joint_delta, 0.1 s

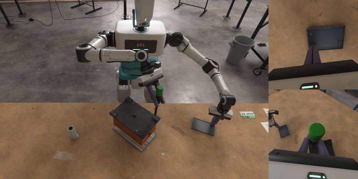R joints 105 15 -87 97 -107 68 -126, 539 86 1092, 55 37 -75, 56 -83 0, 30. L joints 36 55 -30 73 -119 91 -18, 472 500 775, 0 0 -100, -34 -94 0, 2. Torso joints 352. Base. Camera 1087 -64 1767, -69 2 -72, 1 100 2

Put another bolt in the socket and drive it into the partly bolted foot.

R505496504493507505495471 L498499499497499495499498 B500500500
